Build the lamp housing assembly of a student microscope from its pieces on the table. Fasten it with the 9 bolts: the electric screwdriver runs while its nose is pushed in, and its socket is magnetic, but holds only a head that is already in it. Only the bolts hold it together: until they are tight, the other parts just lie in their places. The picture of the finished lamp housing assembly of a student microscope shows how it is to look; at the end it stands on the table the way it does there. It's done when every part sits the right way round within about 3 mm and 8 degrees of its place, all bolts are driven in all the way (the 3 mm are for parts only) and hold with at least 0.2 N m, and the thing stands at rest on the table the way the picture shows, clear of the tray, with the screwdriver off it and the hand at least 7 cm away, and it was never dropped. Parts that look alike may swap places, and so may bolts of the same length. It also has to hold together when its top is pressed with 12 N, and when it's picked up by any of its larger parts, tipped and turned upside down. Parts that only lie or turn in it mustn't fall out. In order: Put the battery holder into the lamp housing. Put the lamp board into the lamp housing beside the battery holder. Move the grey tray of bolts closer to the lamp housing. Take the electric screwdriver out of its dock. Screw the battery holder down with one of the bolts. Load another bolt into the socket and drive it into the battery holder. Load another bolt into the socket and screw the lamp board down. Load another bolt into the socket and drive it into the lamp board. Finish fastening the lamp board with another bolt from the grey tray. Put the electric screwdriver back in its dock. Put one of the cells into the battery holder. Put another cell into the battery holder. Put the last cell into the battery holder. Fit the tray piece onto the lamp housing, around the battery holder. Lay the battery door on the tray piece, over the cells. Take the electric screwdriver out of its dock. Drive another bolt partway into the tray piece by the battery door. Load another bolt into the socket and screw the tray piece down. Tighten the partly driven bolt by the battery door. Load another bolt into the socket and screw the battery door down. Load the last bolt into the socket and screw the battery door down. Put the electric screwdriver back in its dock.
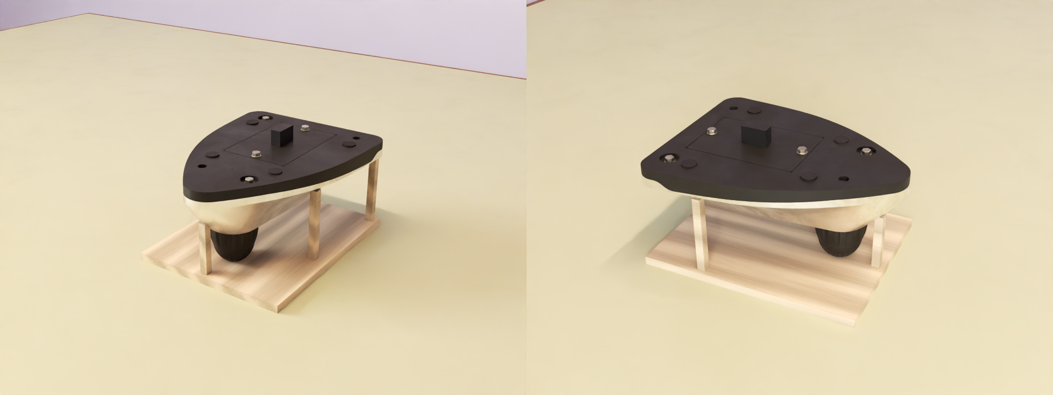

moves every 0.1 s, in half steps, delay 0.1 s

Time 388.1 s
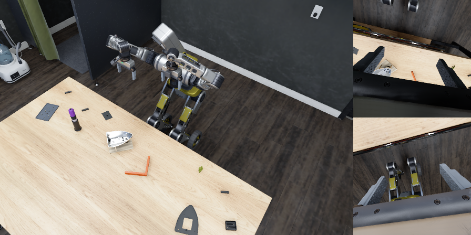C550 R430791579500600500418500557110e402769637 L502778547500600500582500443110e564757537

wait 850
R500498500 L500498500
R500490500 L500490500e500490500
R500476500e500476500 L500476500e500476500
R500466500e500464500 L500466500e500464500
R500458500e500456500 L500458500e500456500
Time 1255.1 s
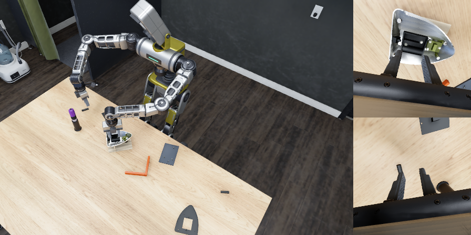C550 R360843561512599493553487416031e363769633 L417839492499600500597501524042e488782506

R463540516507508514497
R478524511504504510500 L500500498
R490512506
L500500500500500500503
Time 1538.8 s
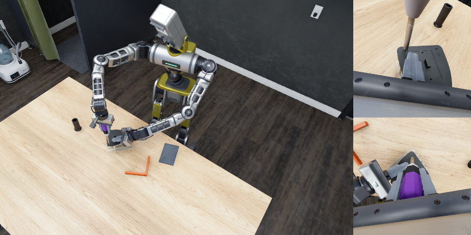C550 R409813482500600499402500518032e400749554 L415841486414550508510500600000e526801513

hold
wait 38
R498500502
hold
R500500502
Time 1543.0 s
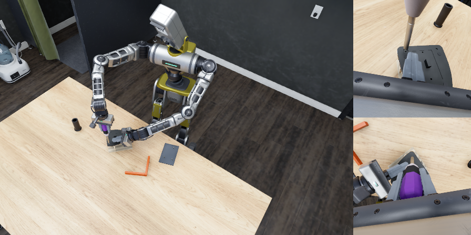C550 R409813482500600499402501518032e399749554 L415842486414550508510500600000e526801513

R502500500
R500500500
R500500500
R500502500
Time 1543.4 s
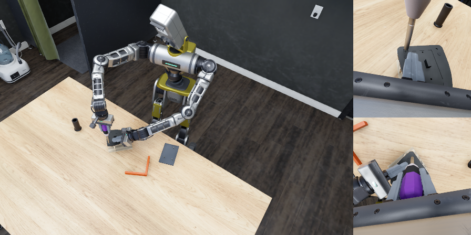C550 R409814483500600499402501518032e399749554 L415842486414550508510500600000e526801513

R500502500
R500502500
hold
hold
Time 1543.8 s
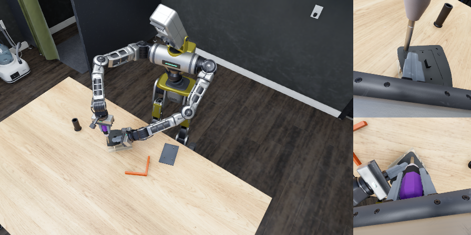C550 R409815483501600499402501518032e399750554 L415842486414550508510500600000e526801513

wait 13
R500500500
hold
R502502500
hold
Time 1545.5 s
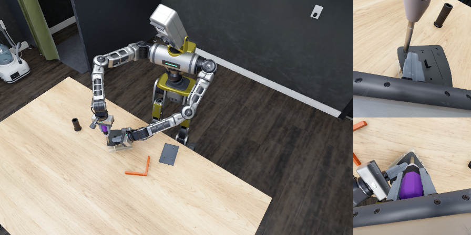C550 R409815483501600499402501518032e399750554 L415842486414550508510500600000e526801513

R500502500
hold
R500500500
hold
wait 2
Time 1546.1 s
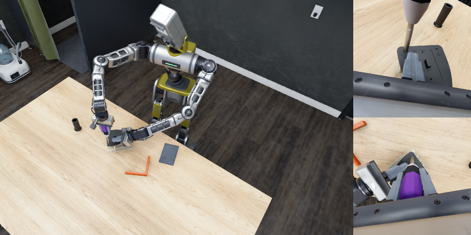C550 R409816483500600500402500518032e399750554 L415842486414550508510500600000e526801513

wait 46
R500502500
R500504500
R500506500
R500510500 L500500500
R500512500
hold
hold
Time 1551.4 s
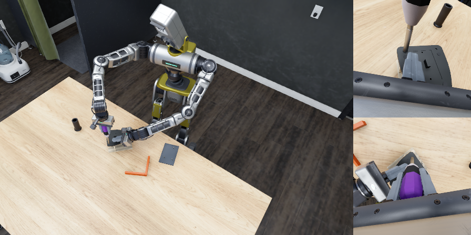C550 R409816483500600499402500518032e399750554 L415841486413549508510500600000e526801513

hold
hold
hold
hold
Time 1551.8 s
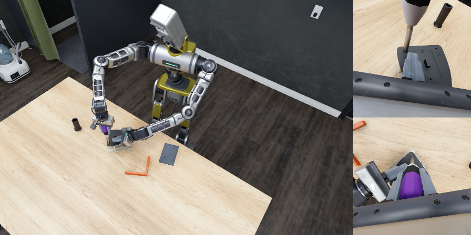C550 R409816483500600499402500518032e399751553 L415841486414549508510500600000e526801513

hold
R500508500
hold
hold
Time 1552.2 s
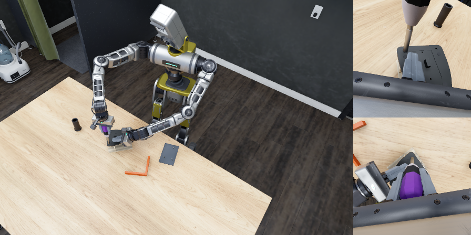C550 R409816483500600499402500518032e399751553 L415841486414550508510500600000e526801513

hold
hold
hold
hold
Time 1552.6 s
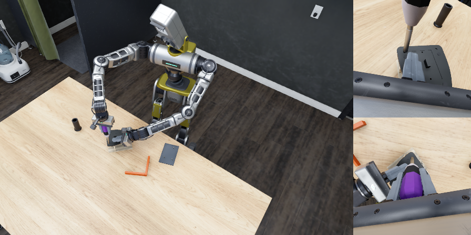C550 R409816483500600499402500518032e399751553 L415841486414549508510500600000e526801513

hold
R500506500
R500502500
R500500500
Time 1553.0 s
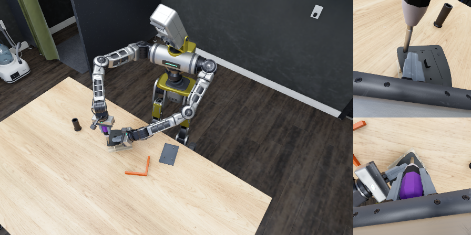C550 R409816483500600499402500518032e399751553 L415841486414550508510500600000e526801513

R500498500
Re502492500
R500498500
hold
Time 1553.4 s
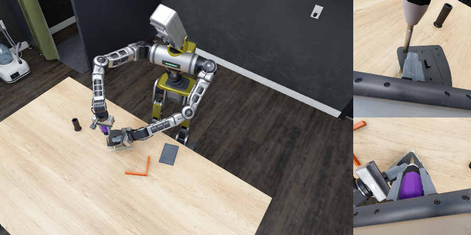C550 R409816483500600499402501518032e400750554 L415841486413549508510500600000e526801513

hold
hold
hold
hold
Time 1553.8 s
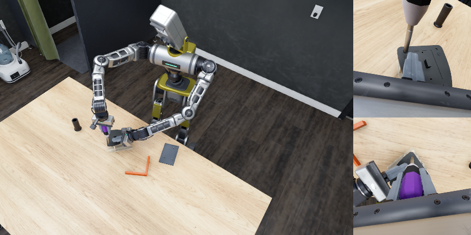C550 R409816483500600499402500518032e400749554 L415841486414550508510500600000e526801513

hold
hold
hold
hold
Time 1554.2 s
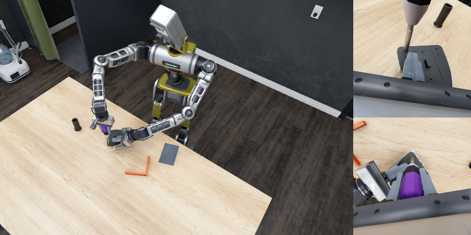C550 R409816483500600499402500518032e400749554 L415842486414550508510500600000e526801513

hold
hold
hold
hold
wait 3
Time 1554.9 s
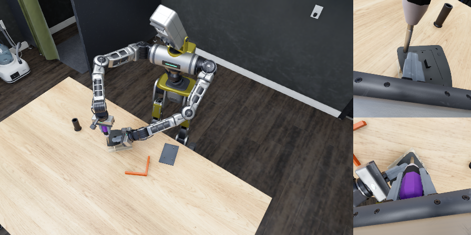C550 R409816483500600499402500518032e400749554 L415842486414550508510500600000e526801513

hold
hold
hold
hold
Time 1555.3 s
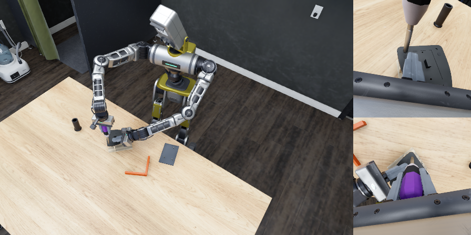C550 R409816483500600499402500518032e400749554 L415841486414550508510500600000e526801513

hold
hold
hold
hold
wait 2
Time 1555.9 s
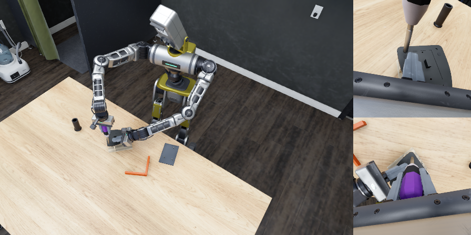C550 R409816483500600499402500518032e400749554 L415841486414550508510500600000e526801513

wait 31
L500502500
L500506502
L500508502
L500508500
